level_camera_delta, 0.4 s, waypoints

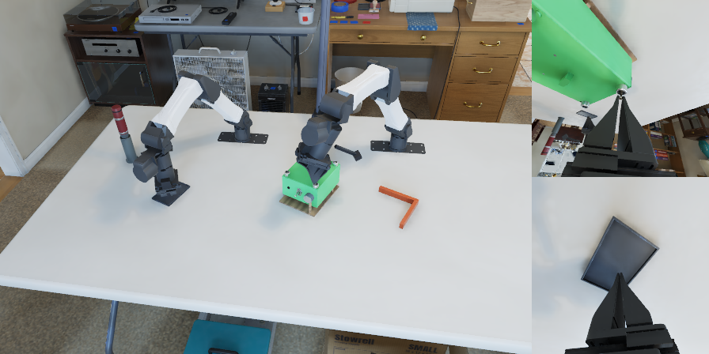R -373 953 1102, 0 100 0, 98 0 21, 1. L 106 849 1005, -44 90 -3, 6 0 -100, 6. Camera 979, -3 64 77, 100 5 0

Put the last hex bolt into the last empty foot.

R498499501500471500499 L500500500499500500497
